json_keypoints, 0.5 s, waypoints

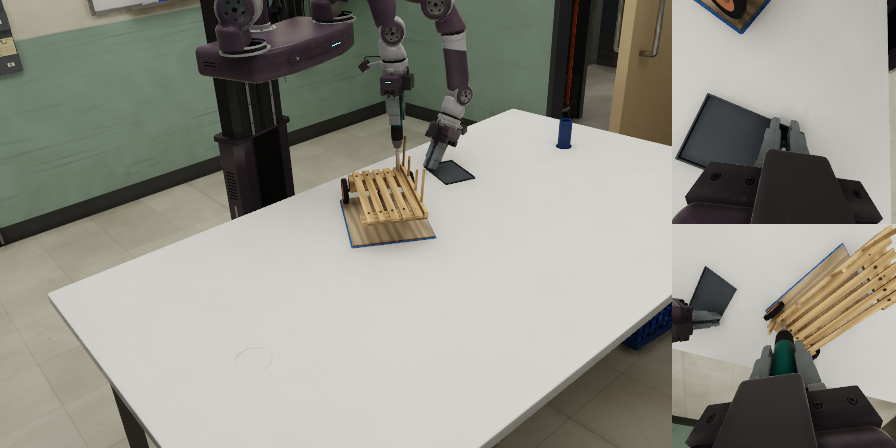R 376 18 240, 2 1 -100, 24 -97 0, 31. L 351 236 20, -18 -46 -87, -93 37 0, 14. Base. Camera 1249 -1344 794, -56 69 -47, 80 60 -8
{"right": {"points": [373.8, 17.0, 360.4, 370.0, 43.1, 240.5, 382.3, -6.8, 240.3]}, "left": {"points": [372.7, 291.0, 124.6, 335.4, 241.7, 20.4, 366.9, 229.4, 20.4]}, "base": [0.0, 0.0, 0.000]}

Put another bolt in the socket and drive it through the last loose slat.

{"right": {"points": [373.3, 16.3, 356.6, 371.0, 37.4, 236.7, 380.8, -2.2, 236.5]}, "left": {"points": [373.0, 291.1, 124.5, 335.6, 241.8, 20.3, 367.2, 229.4, 20.4]}, "base": [-0.1, -0.2, 0.000]}
